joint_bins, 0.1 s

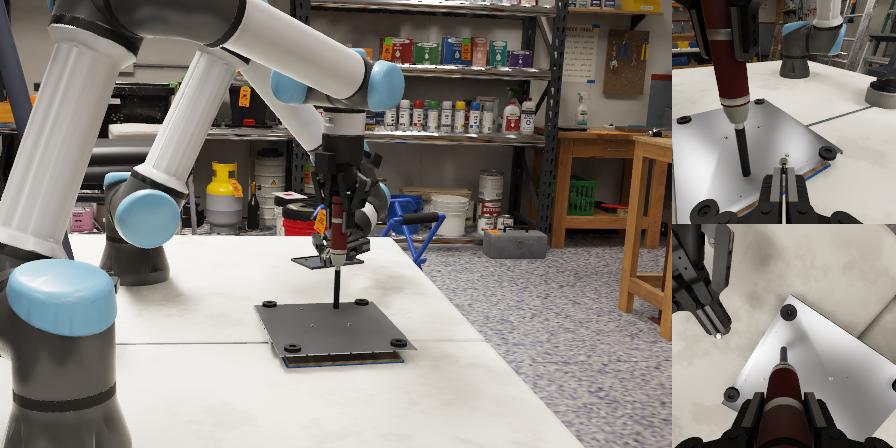R joints 41 23 85 107 90 3, 453 101 199, 0 0 -100, 62 -78 0, 32. L joints -14 25 112 69 44 16, 451 203 102, -45 -85 -26, -88 47 0, 2. Camera 232 -1391 485, 14 97 -19, 99 -13 4

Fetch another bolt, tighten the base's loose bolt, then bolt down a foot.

128 128 126 126 128 128 66 128 128 128 128 128 128 0
